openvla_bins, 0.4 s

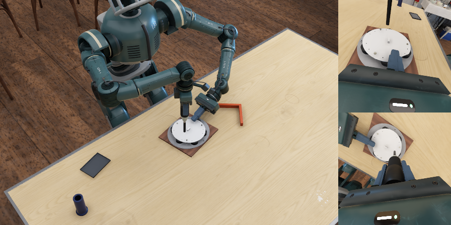R 67 -16 1749, 2 70 72, 8 71 -70, 37. L 118 28 1937, -65 73 -20, -71 -49 51, 0. Base. Camera 1432, -2 -71 -71

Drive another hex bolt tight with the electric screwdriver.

134 143 121 128 128 128 63 128 128 128 128 128 128 0 128 128 128
